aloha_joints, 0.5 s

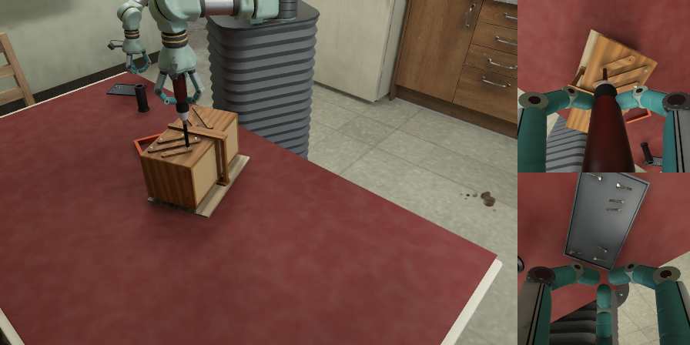R joints 69 46 -87 102 -134 90 -16, 489 -223 73, 7 8 -99, -67 -73 -10, 12, tips 0 -14 133, 12 7 132, -12 7 132. L joints 124 70 -120 73 -119 116 -28, 456 580 323, 0 1 -100, 99 17 0, 26, tips 0 23 132, 18 -9 132, -17 -9 132. Torso joints 397. Base. Camera 634 1547 835, -29 -74 -61, -93 37 -1
[2.162, 1.217, -2.099, 1.273, -2.081, 2.030, -0.496, 0.18, 0.000, 0.023, 0.132, 0.018, -0.009, 0.132, -0.017, -0.009, 0.132, 1.200, 0.796, -1.522, 1.781, -2.345, 1.563, -0.287, 0.08, 0.000, -0.014, 0.133, 0.012, 0.007, 0.132, -0.012, 0.007, 0.132, 0.397, 0.000, 0.000, 0.000]

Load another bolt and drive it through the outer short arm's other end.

[2.160, 1.218, -2.099, 1.275, -2.081, 2.027, -0.494, 0.08, 0.000, 0.008, 0.122, 0.000, 0.002, 0.118, 0.000, 0.003, 0.117, 1.165, 0.749, -1.528, 1.702, -2.361, 1.518, -0.301, 0.08, 0.000, -0.014, 0.133, 0.011, 0.007, 0.132, -0.012, 0.007, 0.132, 0.397, 0.000, 0.000, 0.000]
